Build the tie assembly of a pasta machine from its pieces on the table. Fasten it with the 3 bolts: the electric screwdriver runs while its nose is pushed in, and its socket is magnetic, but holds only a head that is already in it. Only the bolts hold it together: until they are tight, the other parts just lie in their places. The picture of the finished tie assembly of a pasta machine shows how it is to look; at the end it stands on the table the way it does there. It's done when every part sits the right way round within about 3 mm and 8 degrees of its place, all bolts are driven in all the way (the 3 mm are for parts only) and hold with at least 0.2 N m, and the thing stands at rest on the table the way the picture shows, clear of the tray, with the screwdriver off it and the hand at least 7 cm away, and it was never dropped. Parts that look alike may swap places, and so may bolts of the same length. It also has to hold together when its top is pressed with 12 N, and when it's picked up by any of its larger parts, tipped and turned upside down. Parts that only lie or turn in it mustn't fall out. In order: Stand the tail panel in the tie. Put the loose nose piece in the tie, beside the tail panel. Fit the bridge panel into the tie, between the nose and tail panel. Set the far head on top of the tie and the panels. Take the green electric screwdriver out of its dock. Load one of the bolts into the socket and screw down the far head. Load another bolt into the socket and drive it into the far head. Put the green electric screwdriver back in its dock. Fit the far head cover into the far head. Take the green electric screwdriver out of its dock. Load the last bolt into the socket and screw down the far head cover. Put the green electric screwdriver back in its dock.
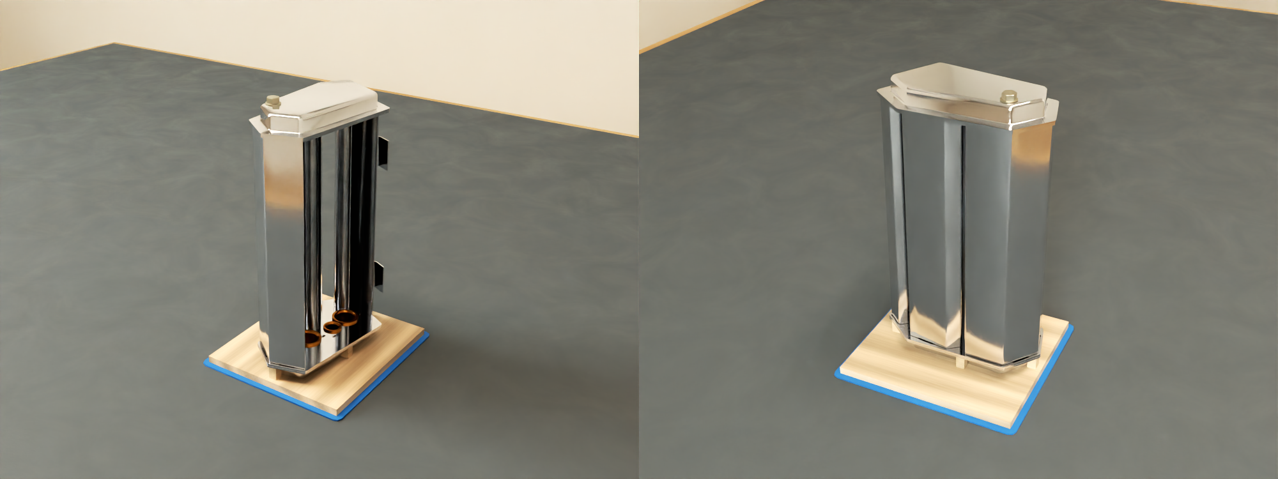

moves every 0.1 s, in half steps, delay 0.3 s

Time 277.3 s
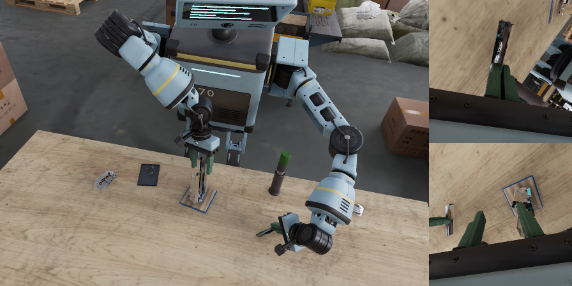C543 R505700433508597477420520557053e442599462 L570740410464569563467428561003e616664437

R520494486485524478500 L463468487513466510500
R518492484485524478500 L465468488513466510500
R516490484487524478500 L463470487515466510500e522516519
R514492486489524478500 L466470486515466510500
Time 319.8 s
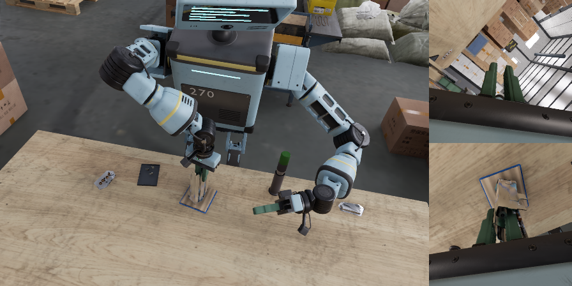C543 R505721442500600499411501546015e443620452 L545700396402510481501414449013e640687471

hold
R500502502
R498502502
R498502502500502500500
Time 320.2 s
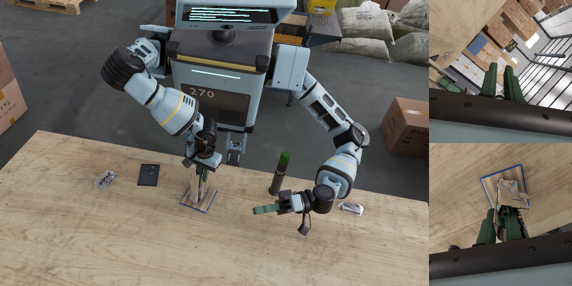C543 R505721442500600499411500545015e444620452 L545700396402510481501414449013e640687471

hold
R500502500
R502502498
R502502498500498500500
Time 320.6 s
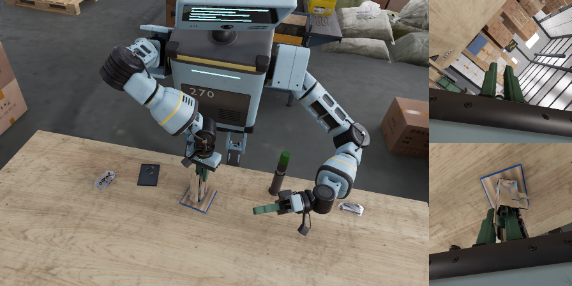C543 R505721443500600499411501546015e444620452 L545700396402510481501414449013e640687471

hold
R500502502
hold
R500502502
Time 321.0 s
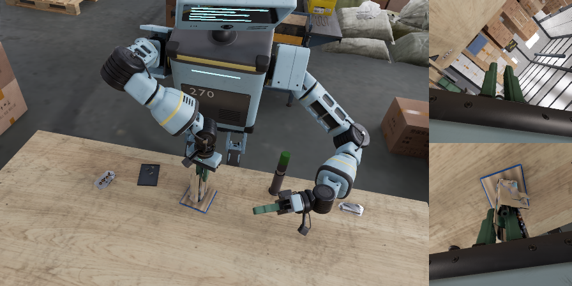C543 R505721442500600499411500545015e444620452 L545700396402510481501414449013e640687471

R500504500
hold
R500504498
hold
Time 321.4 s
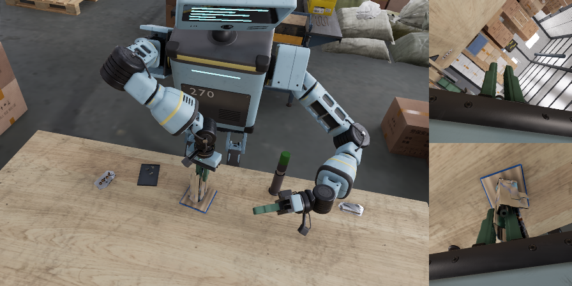C543 R505721443500600498411501545015e444620452 L545700396402510481501414449013e640687471

hold
hold
hold
hold
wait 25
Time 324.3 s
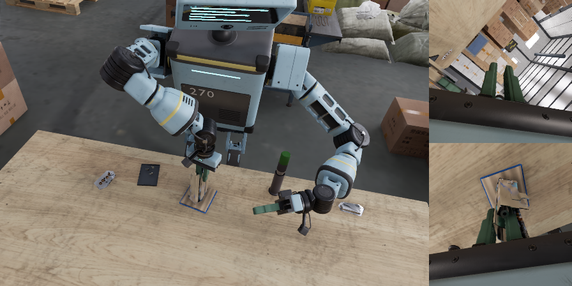C543 R505721442500600499411501545015e444620452 L545700396402510481501414449013e640687471

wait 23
R500504500
R500502500
hold
R502502502
hold
hold
R498500500
R498500498
R498500498500502500500
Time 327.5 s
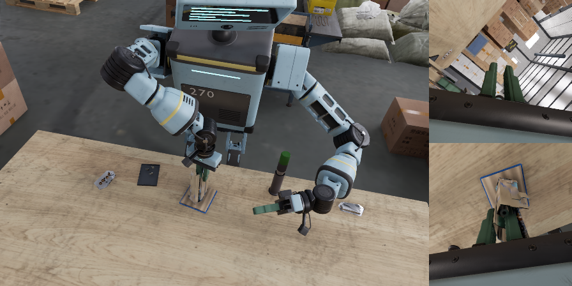C543 R505721443500600499411501545015e444620452 L545700396402510481501414449013e640687471

hold
R500500500
R502500500
R502500500500498502500
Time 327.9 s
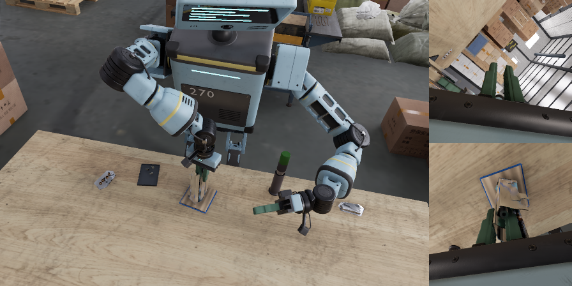C543 R505721443501600499411501546015e443621452 L545700396402510481501414449013e640687471

hold
R498500500500498500500
R496500501
hold
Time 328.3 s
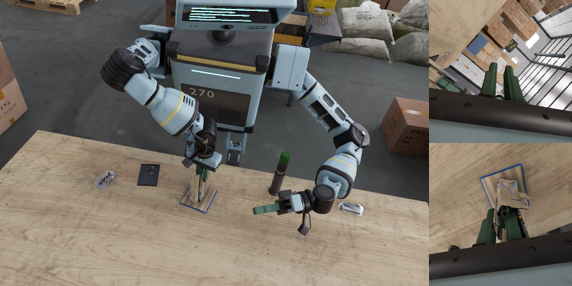C543 R505721443500600499411500545015e444621452 L545700396402510481501414449013e640687471

R500502500500502500500
hold
hold
hold
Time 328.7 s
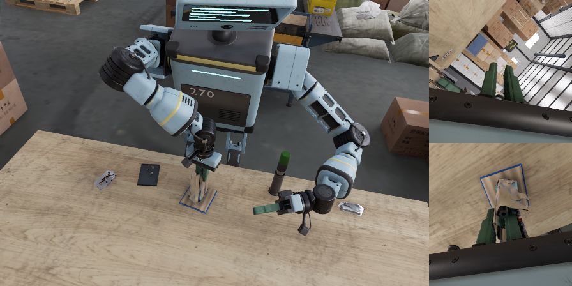C543 R505721443501600499410501544015e443621452 L545700396402510481501414449013e640687471

hold
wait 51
R500502500500500500514
R500500500500500500507
hold
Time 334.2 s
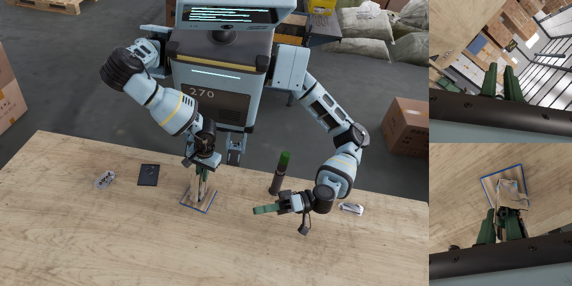C543 R505721443500600499411501545015e444621452 L545700396402510481501414449013e640687471

hold
hold
hold
hold
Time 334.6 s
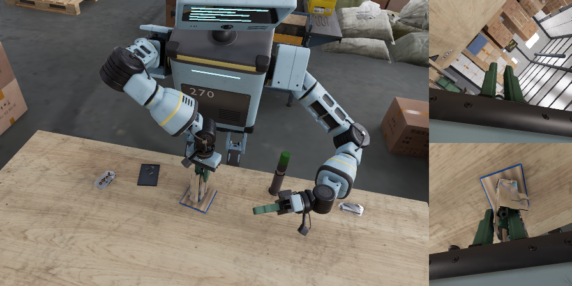C543 R505721443500600499411501545022e444621452 L545700396402510481501414449013e640687471

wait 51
E496500
E477500
E446500
E414500
E395500
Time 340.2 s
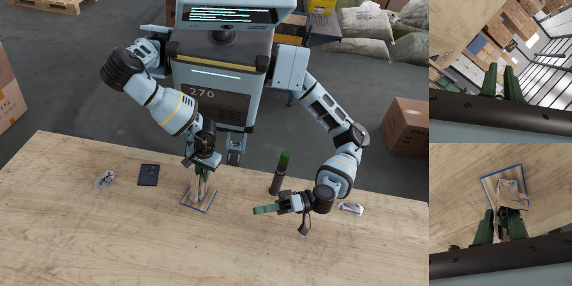C543 R505721443500600499411501545022e443621452 L545700396402510481501414449013e640687471

E394500
E412500
E445500
hold
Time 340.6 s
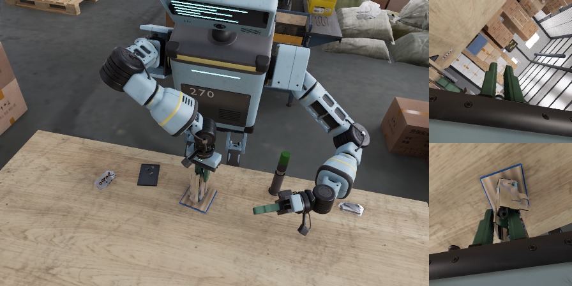C543 R505721443500600499411501545022e443621452 L545700396402510481501414449013e640687471

hold
hold
hold
hold
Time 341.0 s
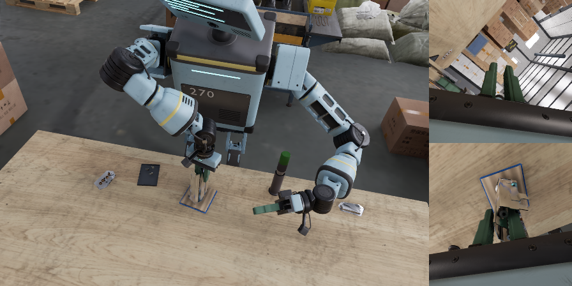C543 R505721443500600499411501545022e443621452 L545700396402510481501414449013e640687471

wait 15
R500498500
R500482500
R500460500e494472510
R500442500
R498434501501502502500
R492430502500512500500
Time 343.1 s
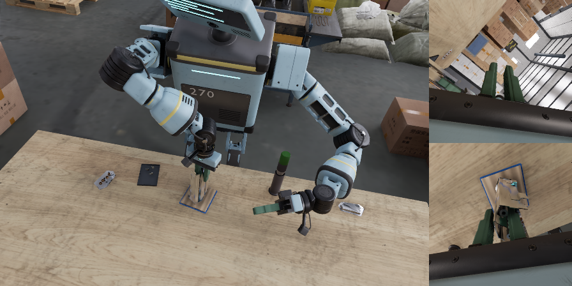C543 R505719443500600499411501545022e443620452 L545700396402510481501414449013e640688471

R484436504500524500500e475456525
R472448506500538500500
R465462507500548500500
R461470507503554501500e471466527
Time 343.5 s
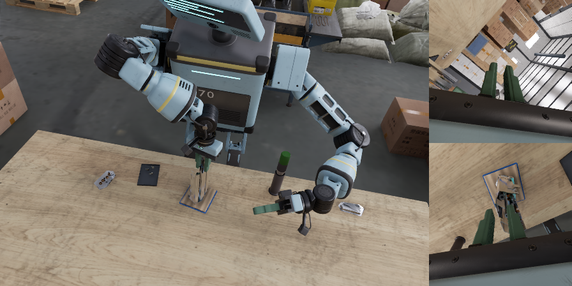C543 R504705443500600499413501549022e439612456 L545700396402510481501414449013e640688471

R461470507503554501500
R464474508500554500500
R463482511500554500500
R464480508500554500500e463488524
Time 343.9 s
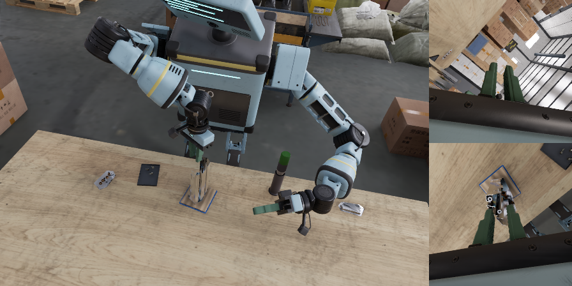C543 R497696445500600499434500575022e433603462 L545700396402510481501414449013e640687471

R461482507500554500500e460498522
R462484509501554502500e456508519
R462484509501554502500
R462484509500554500500e454512520
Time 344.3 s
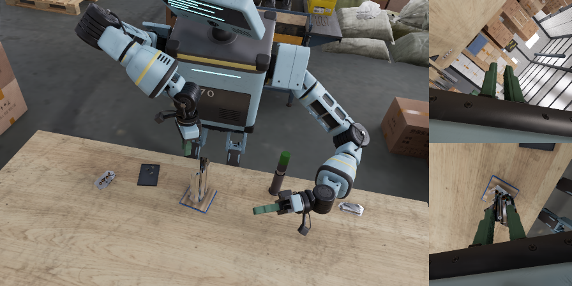C543 R489691446500600499471501596022e425598468 L545700396402510481501414449013e640687471

R463482507500554500500
R462488509502554499500e460506524
R462490509500554500500e458514523
R462490509501554502500e458518523
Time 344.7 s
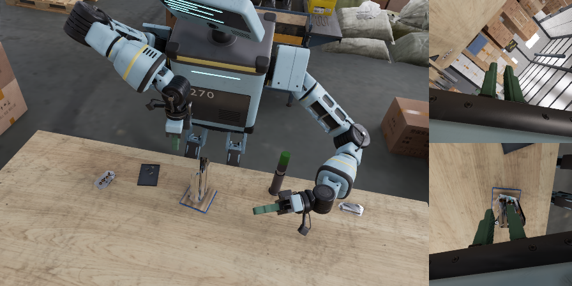C543 R481687448499600499512501599022e415600473 L545700396402510481501414449013e640688471

R464490508501554502500e460520522
R464490508500552500500
R464492508500552500500e462512527
R464496508500554500500e463520524
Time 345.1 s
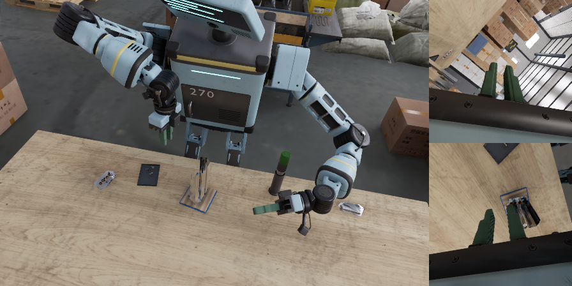C543 R472684450499600500551500586022e406602478 L545701396402510481501414449013e640688471

R463498507500554500500
R461500507500554500500
R464498508500554500500e467522527
R464502508500554500500
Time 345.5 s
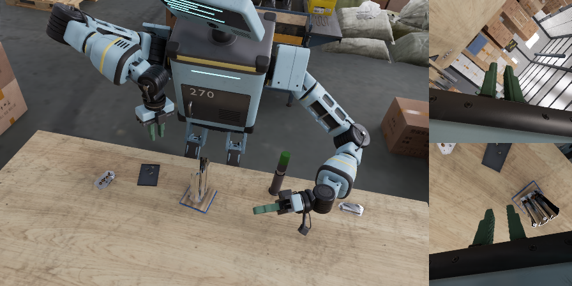C543 R464682452499600500581501558022e397606484 L545700396402510481501414449013e640688471

R462506509501554502500
R462508509501554502500e470528528
R462510509500554500500
R461514507500554500500
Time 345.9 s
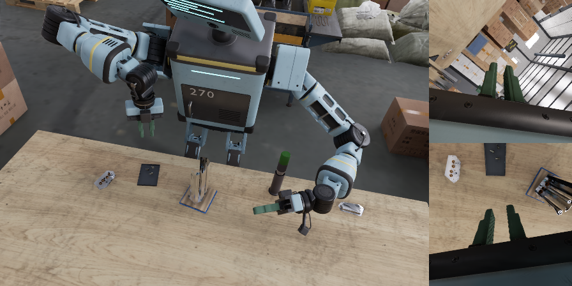C543 R456683454500600500598500520022e390610491 L545700396402510481501414449013e640688471

R463514507500554500500
R464520508500554500500e472536529
R462524509500554500500
R462526509500554500500
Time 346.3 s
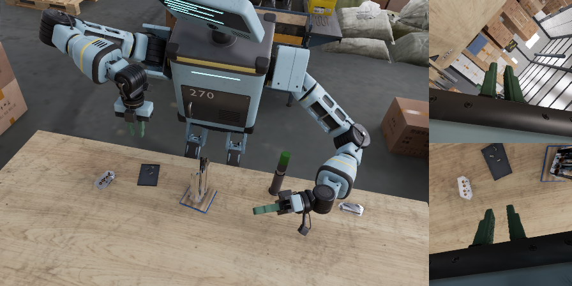C543 R447685456499600501598501478022e384615497 L545700396402510481501414449013e640688471

R462528509500554500500
R464530508500554500500
R464536508500552500500
R464542508500552500500e482542530
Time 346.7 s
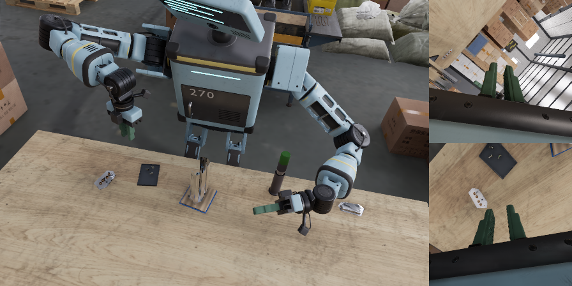C543 R439690458500600501580500440022e378623504 L545700396402510481501414449013e640688471

R462548509500554500504
R461554507500554500500
R463560507500552500513
R465572507501550502500
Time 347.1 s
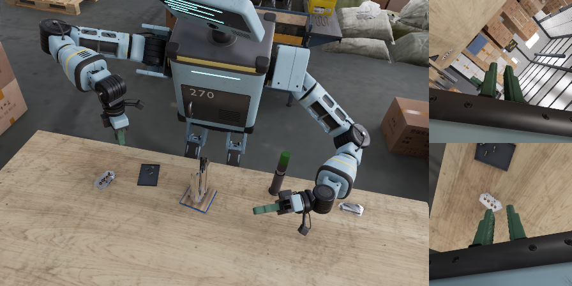C543 R431698459501600501550500413022e374630511 L545700396402510481501414449013e640688471

R466584509501548502518e494542519
R468586508498544501500
R468588508498542501506
R474574507500534500500
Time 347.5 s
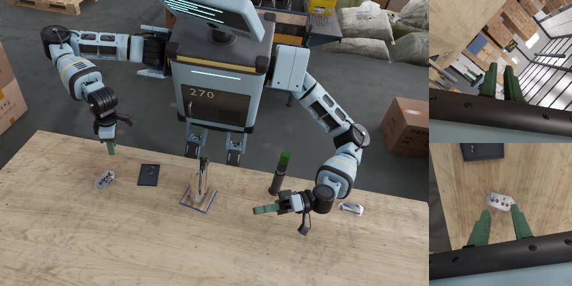C543 R422712461501600501511501401035e372638517 L545700396402510481501414449013e640688471

R483550502498526501503
R488536502500518500500
R492526502500512500500
R496514502
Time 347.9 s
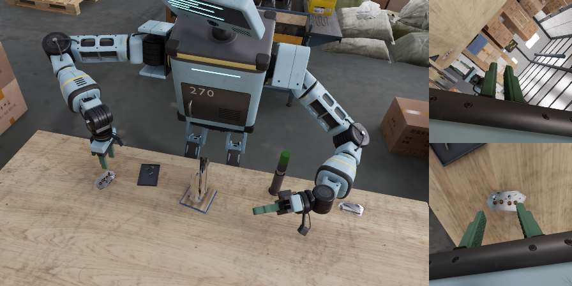C543 R416730463501600501480501402051e372645519 L545701396402510481501414449013e639687471

R498506501500502500500
hold
hold
hold
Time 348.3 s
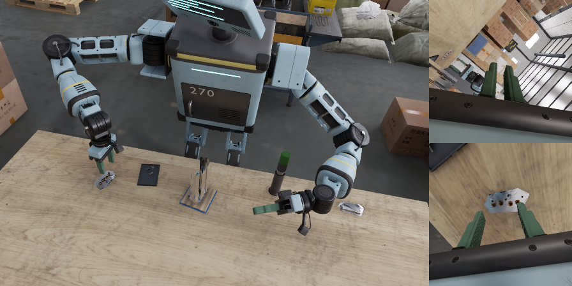C543 R414736463501600500471501404054e372647518 L545700396402510481501414449013e639687471

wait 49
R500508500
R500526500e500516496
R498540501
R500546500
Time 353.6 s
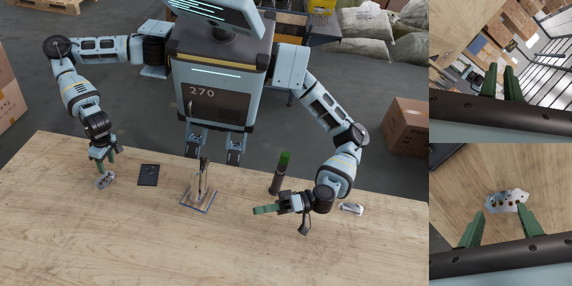C543 R414736463501600501470501405054e372647518 L545700396402510481501414449013e639687471

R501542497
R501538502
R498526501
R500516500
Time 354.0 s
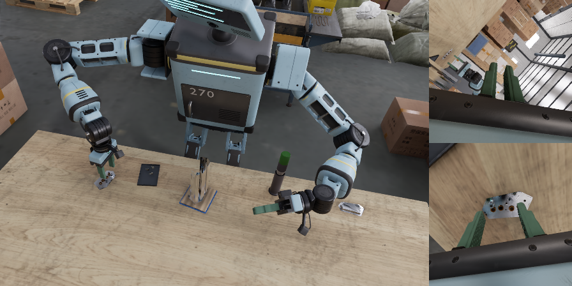C543 R414743463501600501470501405054e372651516 L545700396402510481501414449013e640687471

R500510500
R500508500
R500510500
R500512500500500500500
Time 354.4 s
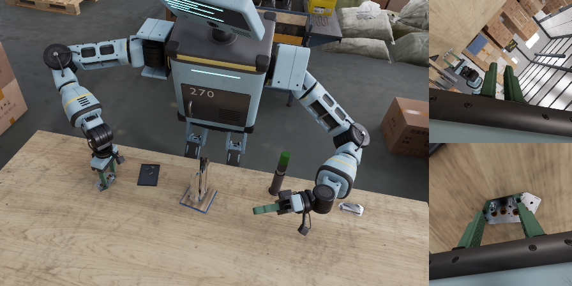C543 R414750463501600501470501405054e373653513 L545700396402510481501414449013e640687471

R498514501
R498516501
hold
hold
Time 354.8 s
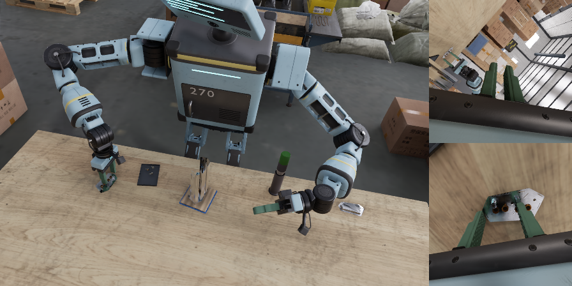C543 R414750463500600499470499405053e373653513 L545700396402510481501414449013e640687471

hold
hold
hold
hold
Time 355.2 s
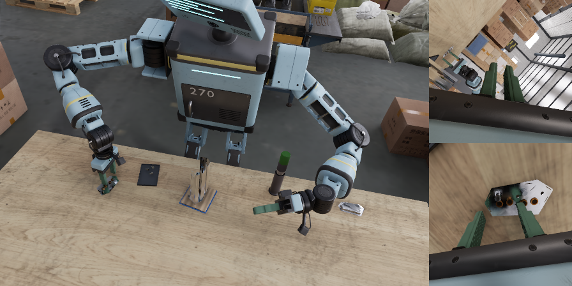C543 R414751463500600500470500405053e373653513 L545700396402510481501414449013e640687471

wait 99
R500496500
R502486499
R503474496
R505470493500502500500
R513474482500504500500
R519482472502506499500
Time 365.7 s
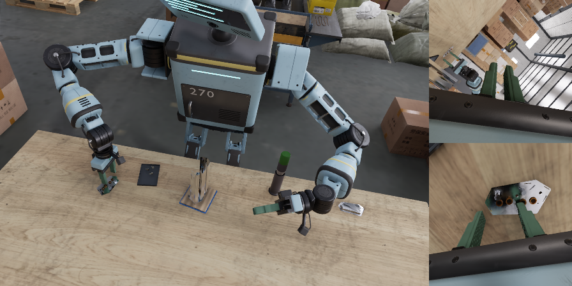C543 R414750463501600500470500405054e373653513 L545700396402510481501414449013e640687471

R517488473502506499500
R512492480500504500500
R508496489
R504500495500502500500
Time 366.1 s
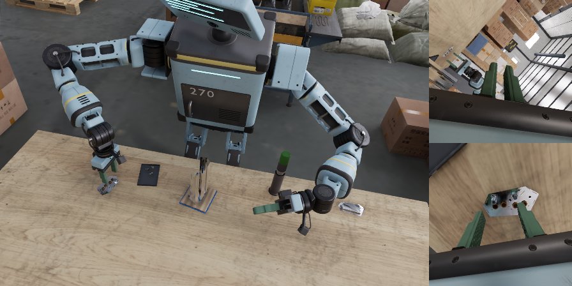C543 R417744458501600500467501406054e373652511 L545700396402510481501414449013e640687471

hold
R500500500
hold
hold
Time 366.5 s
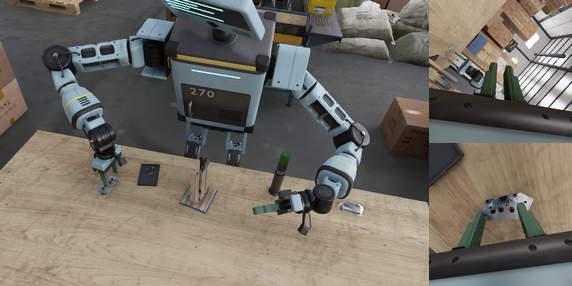C543 R418744456501600500465501406054e374652508 L545700396402510481501414449013e640687471

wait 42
R500506500
R500520500
R500528500
R500522500
R500516500
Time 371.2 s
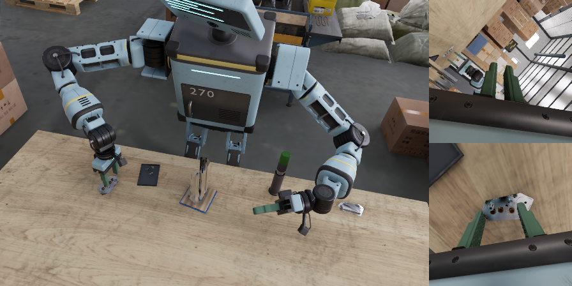C543 R418745456501600500465500406054e374652508 L545700396402510481501414449013e640687471

R500514500
R500512500
R500508500
R500506500
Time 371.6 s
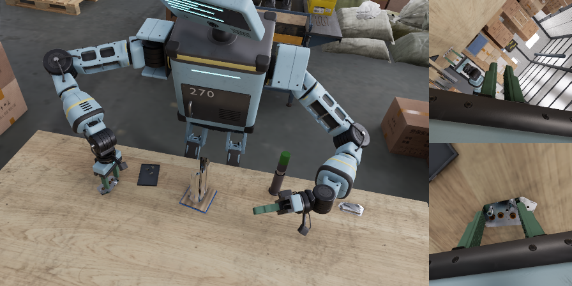C543 R418749456501600500465501406054e375654506 L545700396402510481501414449013e640687471

R500506500
R500506500
R500506500
hold
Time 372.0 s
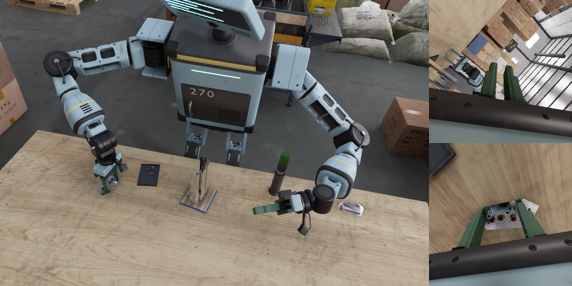C543 R418751456501600500465501406054e375655506 L545700396402510481501414449013e640687471

hold
hold
hold
hold
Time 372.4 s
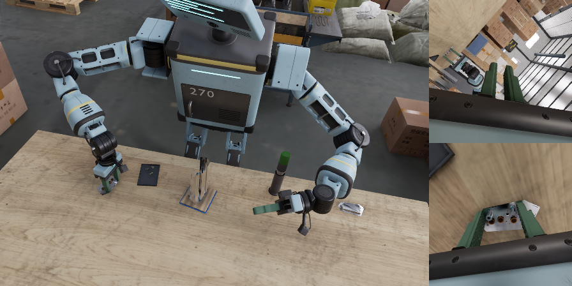C543 R418752456501600500465501406054e375655505 L545700396402510481501414449013e640687471

hold
R500500500500500500491
hold
R500500500500500500491
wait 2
R500500500500500500491
hold
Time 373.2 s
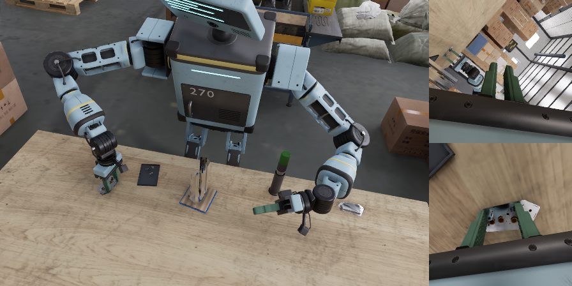C543 R418752456501600500465501406046e375655505 L545700396402510481501414449013e640687471

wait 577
R500494500
R500484500
R500472500
R500464500
R500456500
R499448498e494476514
R500450500
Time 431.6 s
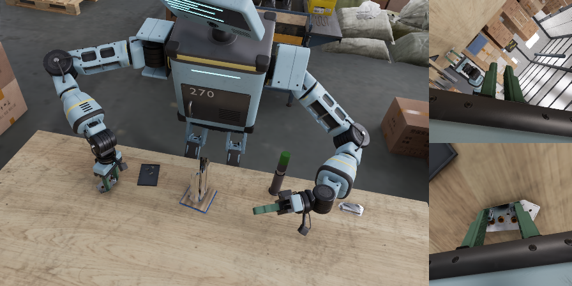C543 R418749456501600500465501406046e375654507 L545700396402510481501414449013e640687471

R500456500
R500474500
R499488498
hold
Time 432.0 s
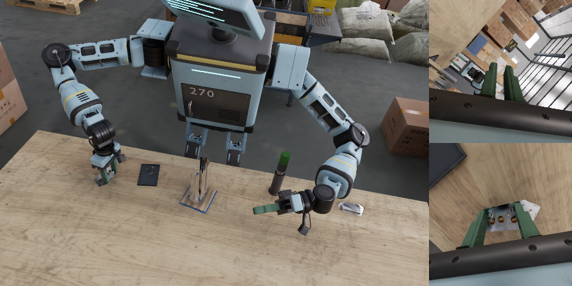C543 R418738456501600500465500406046e373650510 L545700396402510481502414449013e640687471

R500500500
hold
hold
B499499503
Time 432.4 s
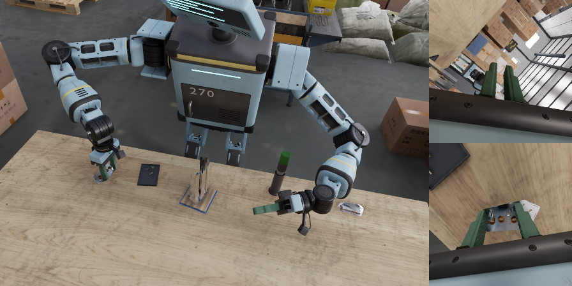C543 R418735456501600500465501406046e373649511 L545700396402510481501414449013e640687471

B494493513
B486484527
B480476540
R495500504498500501500 B478473545
B479475542
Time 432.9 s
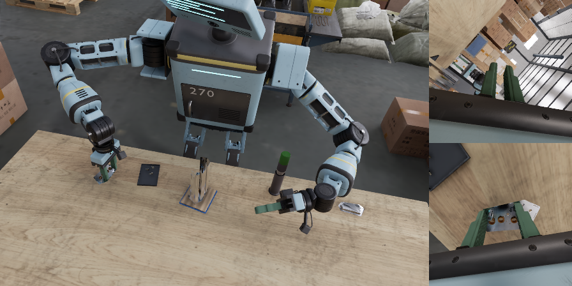C543 R419735455501600501468501405046e373649510 L547701398403510478503414449013e640687474

B484481532
B492490518
hold
hold
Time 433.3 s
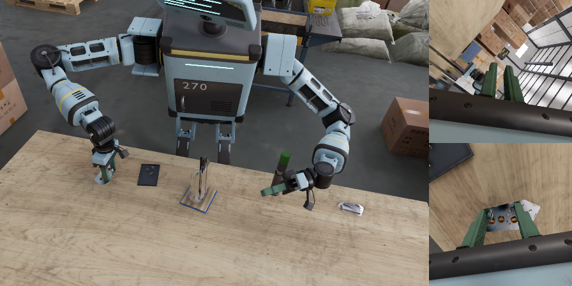C543 R419735455500600500480500402046e367649502 L554700414407510466509414450013e637687501

hold
hold
hold
hold
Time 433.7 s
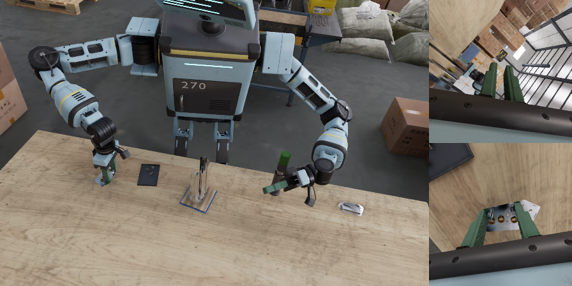C543 R420735453500600500482500402046e366649500 L555701416407510464510414450013e635687507

hold
hold
hold
hold
